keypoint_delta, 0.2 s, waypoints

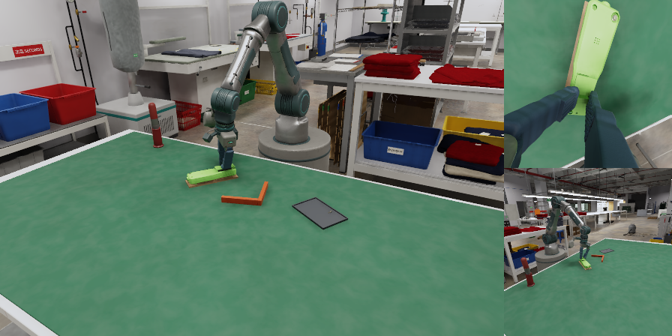R -117 533 1181, -9 98 18, -37 -20 91, 17. Base. Camera 588, -1 43 90, 100 2 0

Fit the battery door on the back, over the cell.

R500506501498499503502501493 B500499500
